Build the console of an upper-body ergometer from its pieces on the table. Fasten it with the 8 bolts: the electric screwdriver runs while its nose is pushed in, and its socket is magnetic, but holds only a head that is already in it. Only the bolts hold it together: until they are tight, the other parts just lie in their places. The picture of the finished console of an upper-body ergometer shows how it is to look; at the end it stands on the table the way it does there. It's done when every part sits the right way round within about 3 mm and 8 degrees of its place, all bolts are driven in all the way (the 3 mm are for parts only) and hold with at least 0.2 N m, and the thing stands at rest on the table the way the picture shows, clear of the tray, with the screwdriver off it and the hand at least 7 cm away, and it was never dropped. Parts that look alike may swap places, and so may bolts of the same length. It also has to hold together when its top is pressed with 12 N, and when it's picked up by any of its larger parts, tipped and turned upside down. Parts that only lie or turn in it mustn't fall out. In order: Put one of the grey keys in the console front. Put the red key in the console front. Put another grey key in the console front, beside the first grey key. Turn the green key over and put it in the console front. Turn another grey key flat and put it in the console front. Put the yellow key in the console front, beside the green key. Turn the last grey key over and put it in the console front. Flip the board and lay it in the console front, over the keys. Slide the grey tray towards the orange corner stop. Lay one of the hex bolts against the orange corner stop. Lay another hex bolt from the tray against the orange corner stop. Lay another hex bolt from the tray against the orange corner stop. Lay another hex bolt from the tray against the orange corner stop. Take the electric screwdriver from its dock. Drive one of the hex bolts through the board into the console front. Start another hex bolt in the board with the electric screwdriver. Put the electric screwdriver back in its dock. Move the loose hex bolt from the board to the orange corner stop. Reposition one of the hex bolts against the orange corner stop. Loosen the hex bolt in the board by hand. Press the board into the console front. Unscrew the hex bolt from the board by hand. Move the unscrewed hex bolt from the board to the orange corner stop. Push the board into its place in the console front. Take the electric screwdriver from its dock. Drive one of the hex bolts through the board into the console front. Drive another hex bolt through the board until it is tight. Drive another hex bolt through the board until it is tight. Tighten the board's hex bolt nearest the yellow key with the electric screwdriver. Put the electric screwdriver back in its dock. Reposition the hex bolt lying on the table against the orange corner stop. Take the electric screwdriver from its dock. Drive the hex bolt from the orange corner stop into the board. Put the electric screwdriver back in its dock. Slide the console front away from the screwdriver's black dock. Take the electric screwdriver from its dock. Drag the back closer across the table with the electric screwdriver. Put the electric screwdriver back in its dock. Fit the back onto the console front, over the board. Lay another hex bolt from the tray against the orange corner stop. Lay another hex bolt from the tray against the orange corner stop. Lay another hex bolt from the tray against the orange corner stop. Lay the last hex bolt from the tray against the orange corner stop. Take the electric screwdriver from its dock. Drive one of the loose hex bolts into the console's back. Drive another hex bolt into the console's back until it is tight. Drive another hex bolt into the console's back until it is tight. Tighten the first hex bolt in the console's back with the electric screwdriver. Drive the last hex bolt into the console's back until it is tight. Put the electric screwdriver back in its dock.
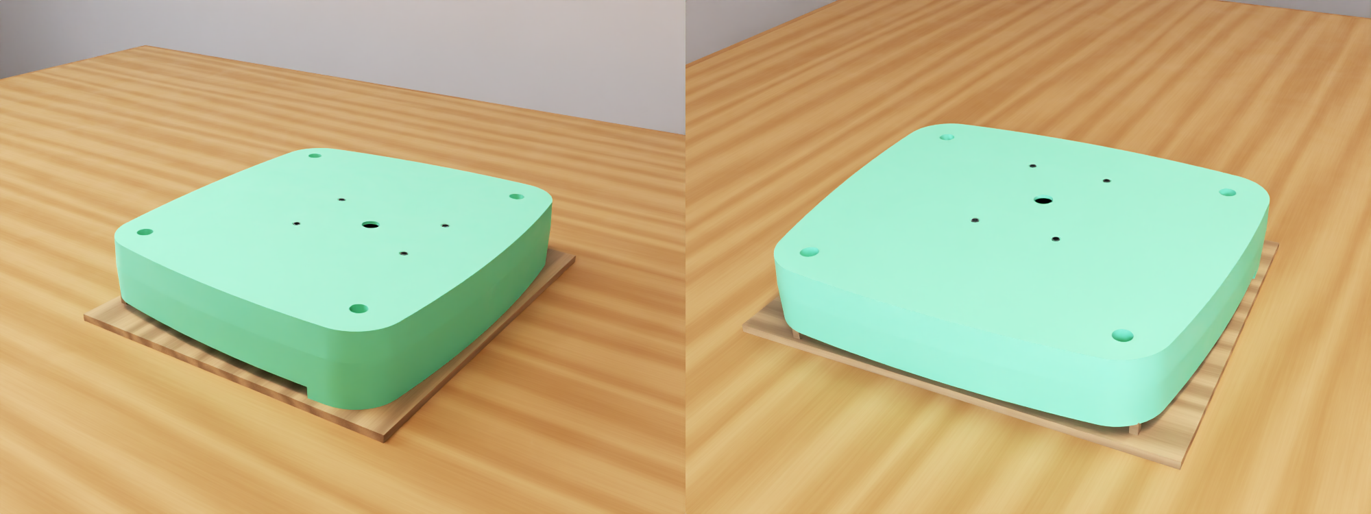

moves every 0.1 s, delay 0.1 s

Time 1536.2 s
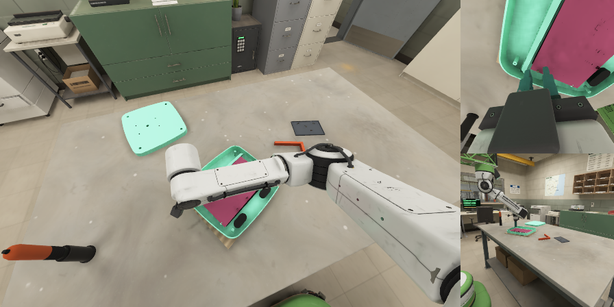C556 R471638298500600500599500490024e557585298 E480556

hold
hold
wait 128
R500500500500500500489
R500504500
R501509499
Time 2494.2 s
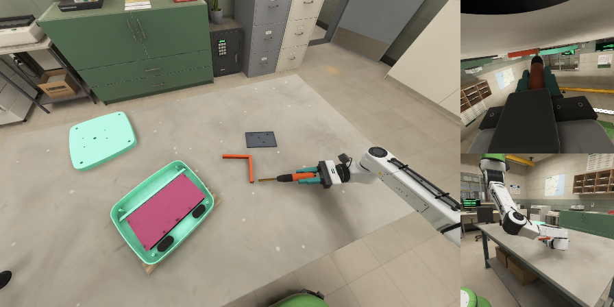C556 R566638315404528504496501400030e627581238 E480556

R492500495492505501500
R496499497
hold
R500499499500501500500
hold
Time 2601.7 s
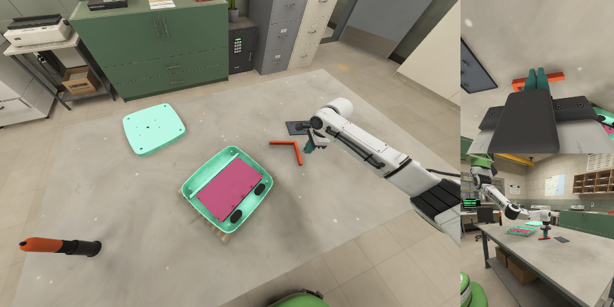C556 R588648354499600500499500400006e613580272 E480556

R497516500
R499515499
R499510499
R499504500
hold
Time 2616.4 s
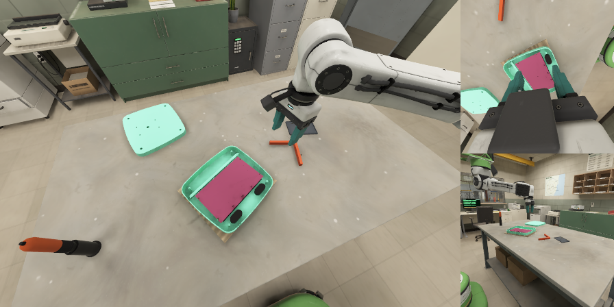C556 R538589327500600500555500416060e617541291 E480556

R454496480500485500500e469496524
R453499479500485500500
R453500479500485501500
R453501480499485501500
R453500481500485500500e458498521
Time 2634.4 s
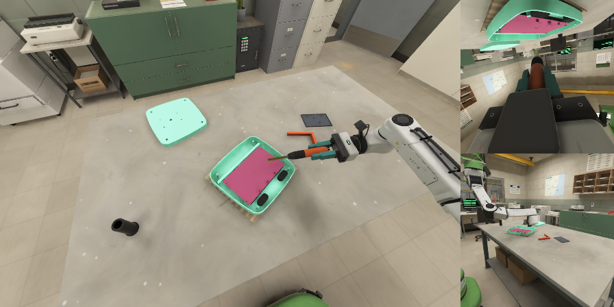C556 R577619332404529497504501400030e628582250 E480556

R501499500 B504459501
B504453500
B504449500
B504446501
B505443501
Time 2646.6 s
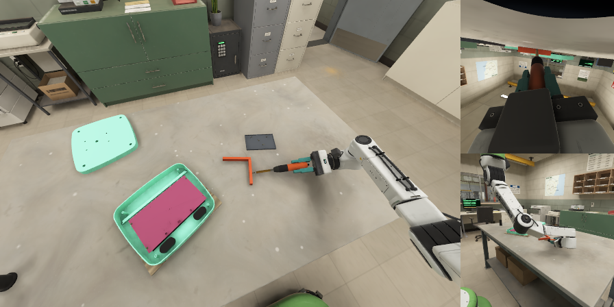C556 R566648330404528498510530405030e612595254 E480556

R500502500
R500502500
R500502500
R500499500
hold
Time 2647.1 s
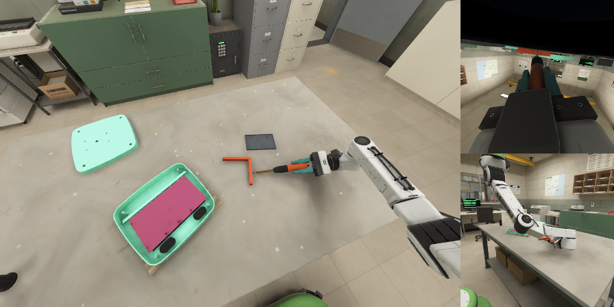C556 R566649330404527498510530405030e612595255 E480556

hold
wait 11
R499500500
R498501500
hold
R498500500
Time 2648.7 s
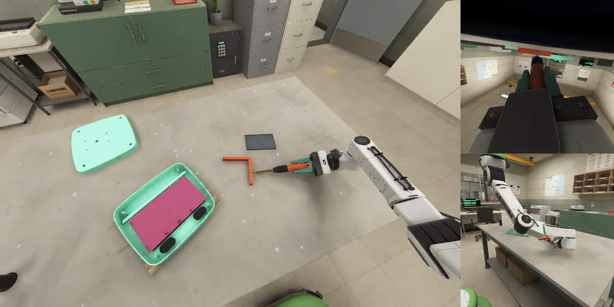C556 R566648330404527498510530405030e612595255 E480556

R498500500
R497500499
hold
hold
hold
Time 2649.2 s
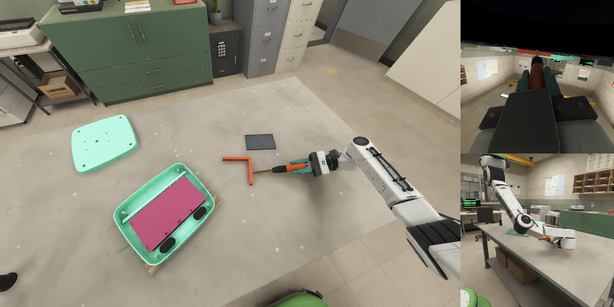C556 R565649330404527499510530405030e611596254 E480556

hold
hold
hold
hold
hold
hold
hold
hold
hold
R501499501
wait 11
R498500500
R496500500
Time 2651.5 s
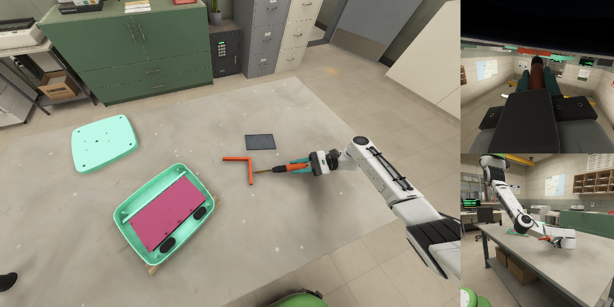C556 R565648330404527498510530405030e611595254 E480556

R495500501
R495500501
hold
hold
hold
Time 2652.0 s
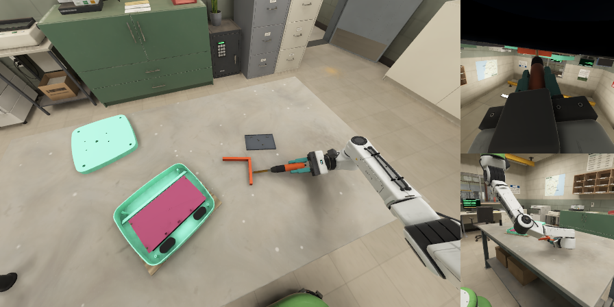C556 R563649331404527498510530405030e611596254 E480556

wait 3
R502499500
R506497500
R512496500
R515495500
R515495500
R514495500
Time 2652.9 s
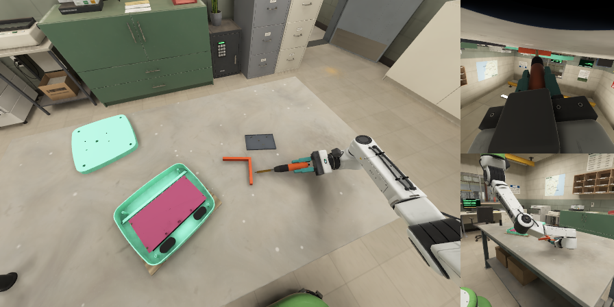C556 R568647331404528498510530405030e612594254 E480556

R509496500
R504498499
hold
R500499500
hold
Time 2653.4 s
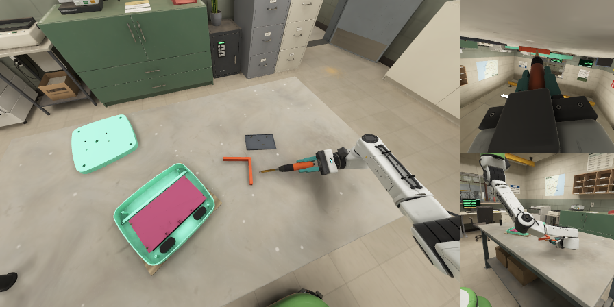C556 R572646331404528498510530405030e613593255 E480556

hold
hold
hold
hold
hold
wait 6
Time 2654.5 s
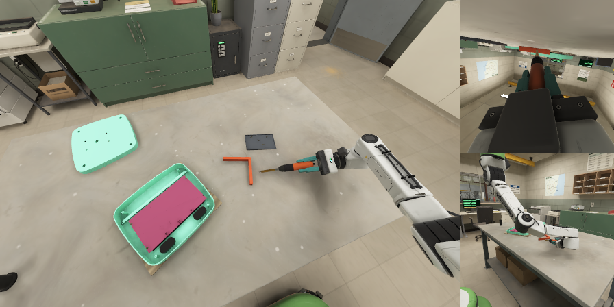C556 R571646331404528498510530405030e613593255 E480556

hold
hold
hold
hold
hold
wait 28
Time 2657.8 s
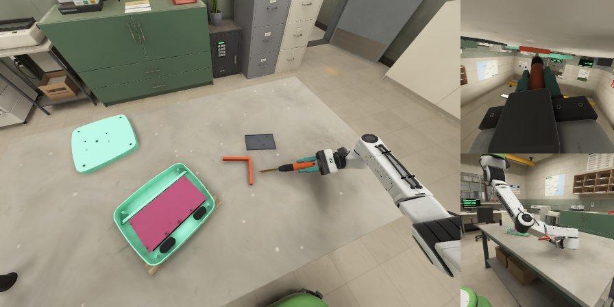C556 R571646331404528498510530405030e613593255 E480556

hold
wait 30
R500495500
R500484500
R500471500e513494488
R497459499501500499500
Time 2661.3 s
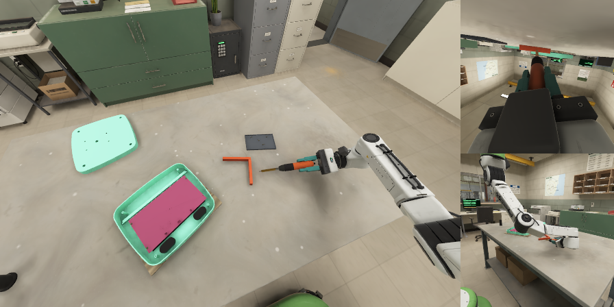C556 R571644331404528498510530405030e614593254 E480556

R490453496502499497500
R478457493503498493500
R468465491504497490500
R463468490505496488500e512489492
R462470489505496488500
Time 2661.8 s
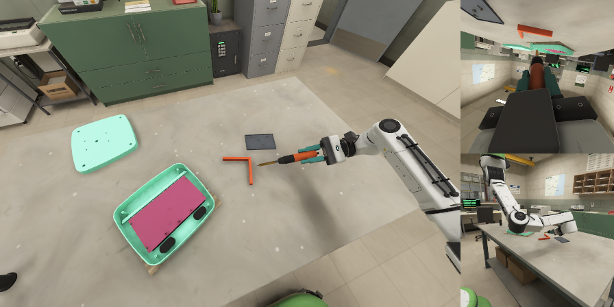C557 R561622329409541497518533407030e623588246 E480556

R461473487505496487500
R460477486506496486500
R458483486506495485500
R455489486506495485500
R453493486506495484500
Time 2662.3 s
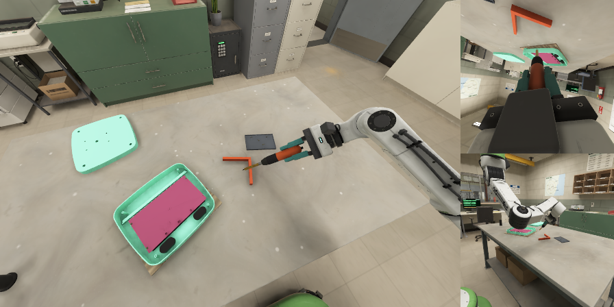C556 R540611321424564496534535412030e626581250 E480556

R452494487506495484500
R452494488505495484500e484485548
R453493487505494484500
R455490486504493484500
R455489486503493484500
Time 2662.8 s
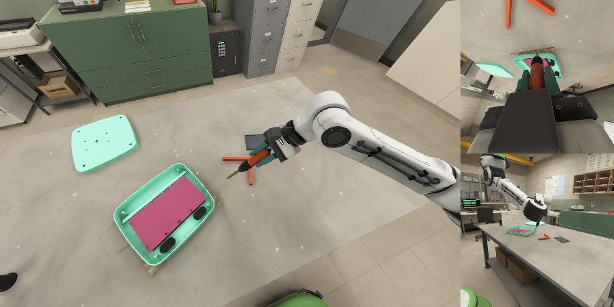C556 R518609315445583497550530419030e620575269 E480556

R455490487503493484500
R454493487503493483500e443472558
R454497487503493483500
R454500486503493484500
R455502486503493484500
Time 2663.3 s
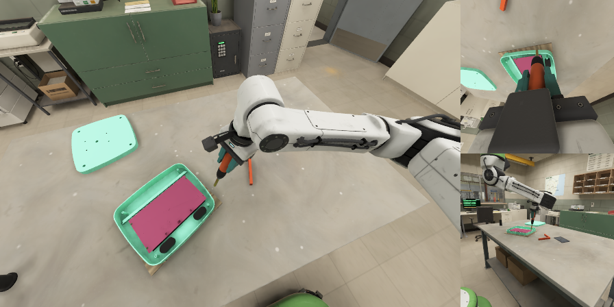C556 R494605308474596497568516428030e593563300 E480556

R459501487503493485500e429478526
R468501490502494488500
R478500494501497493500
R489499497501499497500
hold
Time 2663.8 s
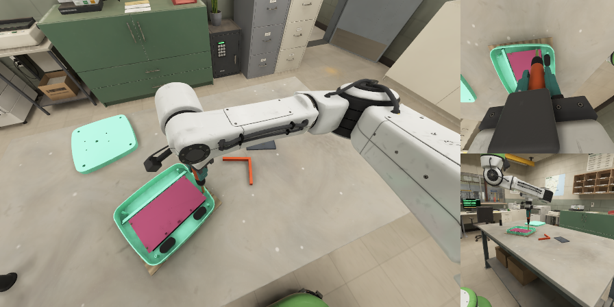C556 R475607303498600499577501436030e562554311 E480556

R500499500
hold
hold
R501499500500500499500
hold
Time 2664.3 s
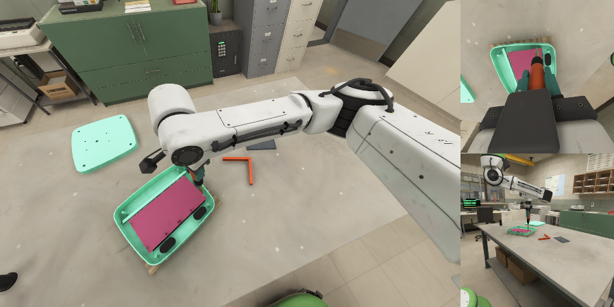C556 R474607302498600500577501436030e561554311 E480556

hold
hold
hold
hold
hold
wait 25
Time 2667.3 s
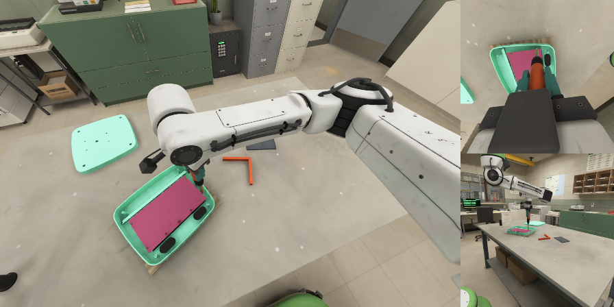C556 R475607302499600500577500436030e560554311 E480556

hold
hold
hold
hold
hold
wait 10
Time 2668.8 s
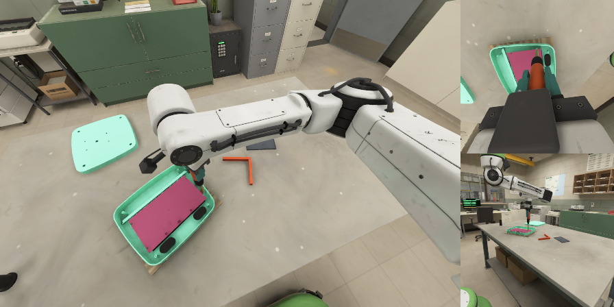C556 R475607302499600500577500436030e560554311 E480556

hold
hold
hold
hold
hold
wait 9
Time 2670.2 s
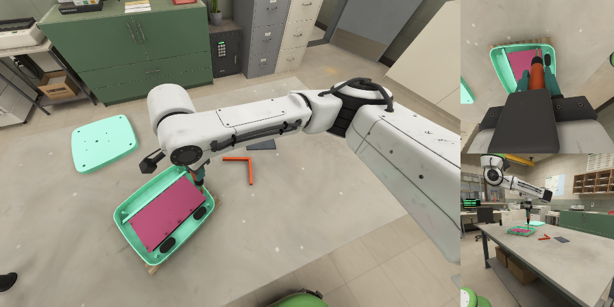C556 R475607302499600500577500436030e560554311 E480556

hold
hold
hold
hold
hold
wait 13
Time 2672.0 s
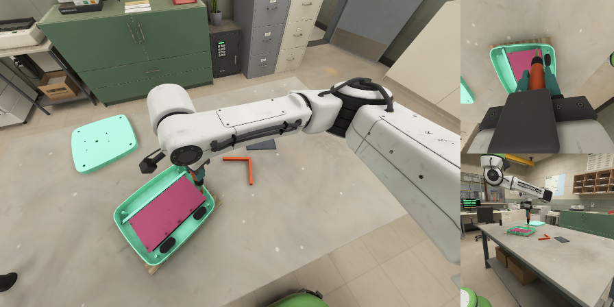C556 R475607302499600500577500436030e560554311 E480556

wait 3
R499499499
R498503498499500500500
R497508498
R498510499
R499509499
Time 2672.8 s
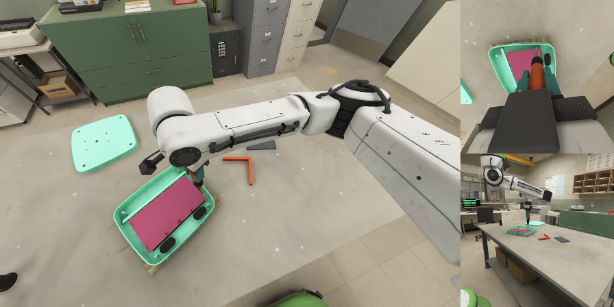C556 R474609302499600499577500436030e559556311 E480556

hold
R500501500
hold
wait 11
R500500500
R500501500
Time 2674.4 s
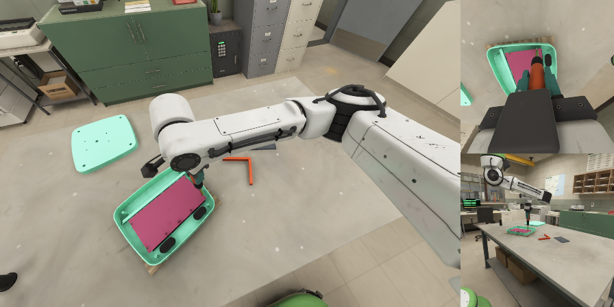C556 R473611302499600499577500436030e559557311 E480556

R500502500
R500501501
R500501501
R500501500
R500502500
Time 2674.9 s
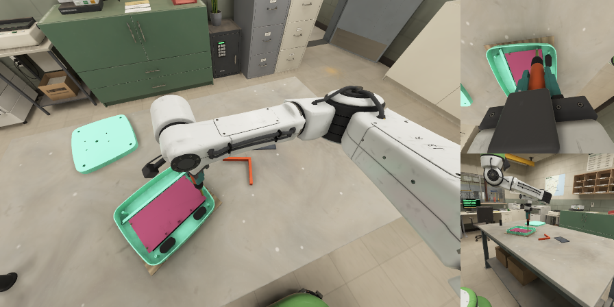C556 R473613302499600498577499436030e559558310 E480556

hold
R500501500
R500502500
R500499500
hold
hold
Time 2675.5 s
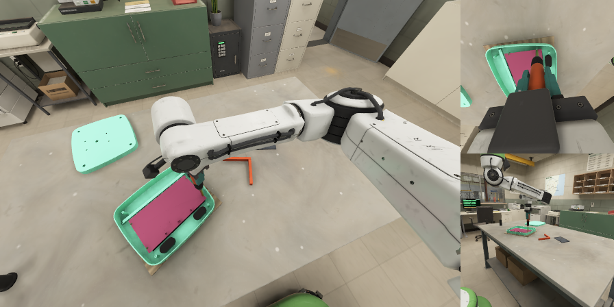C556 R473613302499600498577499436030e559558310 E480556

hold
hold
hold
hold
hold
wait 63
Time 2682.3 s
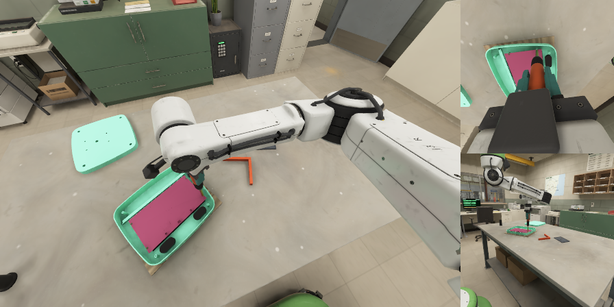C556 R473613302499600498577499436030e559558310 E480556

hold
hold
hold
hold
hold
hold
hold
hold
hold
hold
R500500500
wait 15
R500500499
R499500499
hold
hold
hold
R500500499
R501500499
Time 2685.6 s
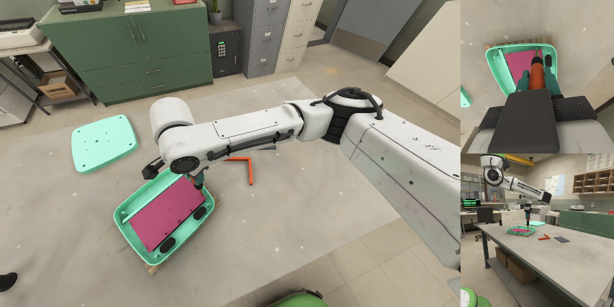C556 R473613302500600499577499436030e559558310 E480556

hold
R500500500
hold
R500500500
hold
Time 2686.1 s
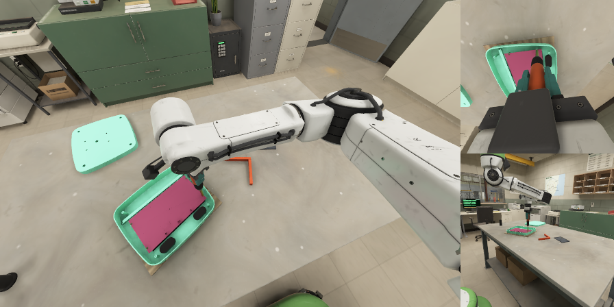C556 R473613302500600499577500436030e559558310 E480556

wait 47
R500501500
R500502500
hold
R500503500
R500503500
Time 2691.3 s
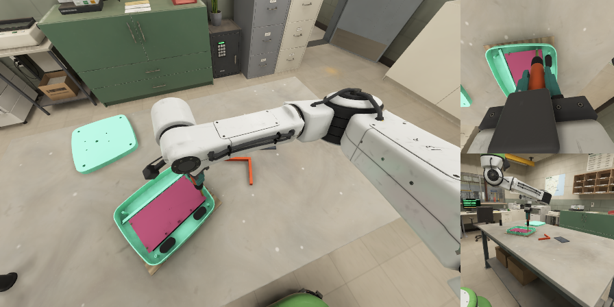C556 R473613302499600499577500436030e559558310 E480556

R500503500
R500504499
hold
R500504500
hold
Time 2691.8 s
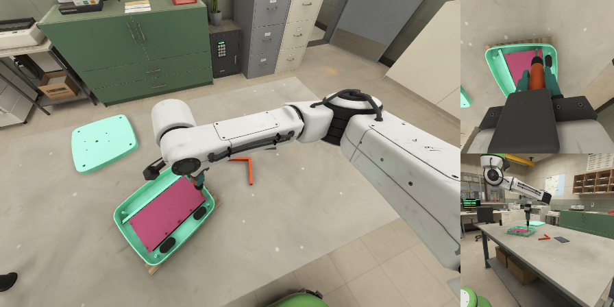C556 R473614302499600499577500436030e559559310 E480556

hold
hold
hold
hold
R500503501
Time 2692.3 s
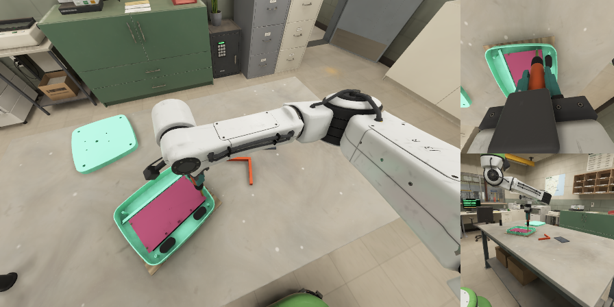C556 R473614302499600499577500436030e559559310 E480556

hold
hold
R500503500
hold
hold
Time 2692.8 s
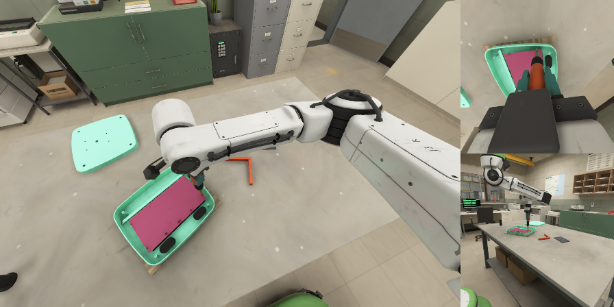C556 R473614302500600498577499436030e559559310 E480556

R500503499
hold
hold
hold
hold
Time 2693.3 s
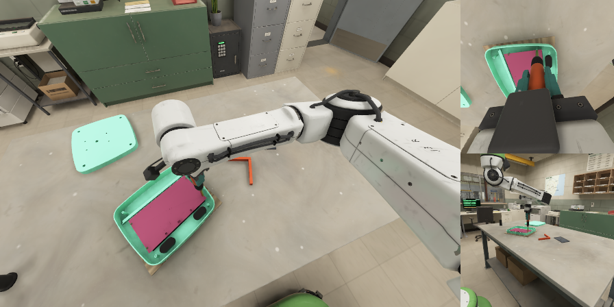C556 R473614302500600499577500436030e559559310 E480556

hold
hold
hold
hold
hold
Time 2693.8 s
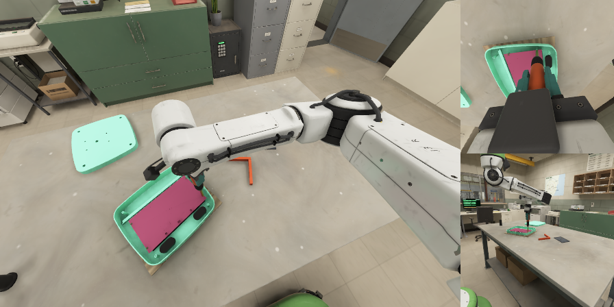C556 R473615302500600499577500436030e559559310 E480556

hold
hold
R500503500
hold
R500503500
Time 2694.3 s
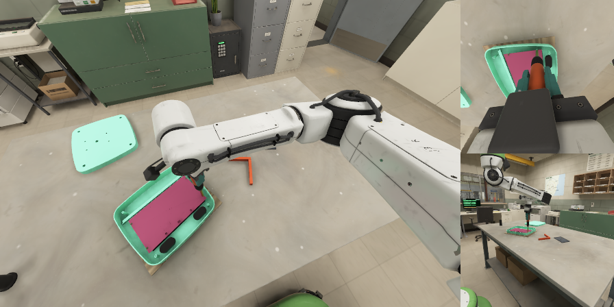C556 R473615302500600499577500436030e559559310 E480556

R500503500
R500504500
hold
hold
hold
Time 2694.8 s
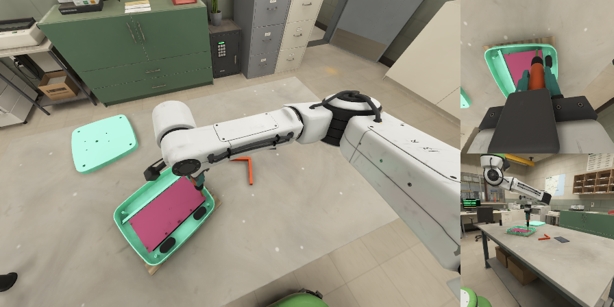C556 R473615302500600499577500436030e559559310 E480556

R500503500
hold
hold
R500503501
hold
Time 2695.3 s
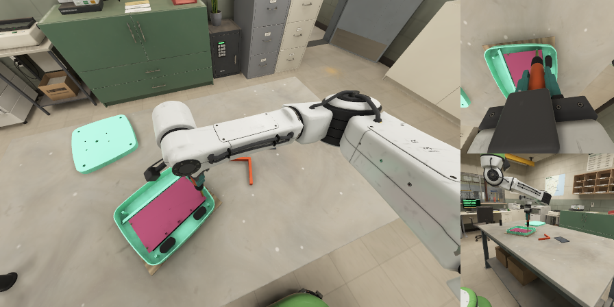C556 R473615302500600499577500436030e559559310 E480556

hold
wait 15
R500501500
R500499500
R500497500
R500495500
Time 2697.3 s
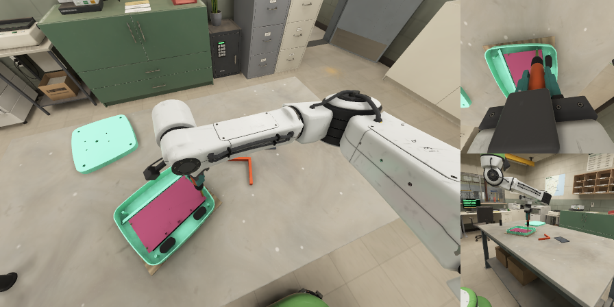C556 R473614302500600499577499436030e559559310 E480556

R501493501
R502488502
R502484503
R502485502
R501490501
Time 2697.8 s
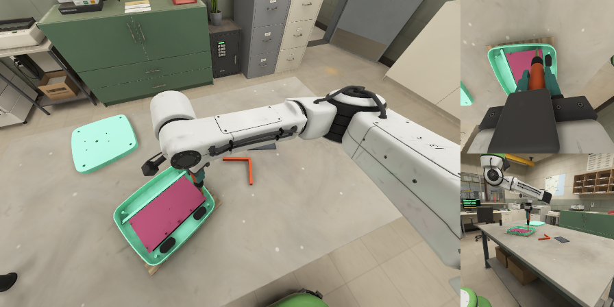C556 R474609303499600499577500436030e560557311 E480556

hold
R500498500
Re501496501
hold
hold
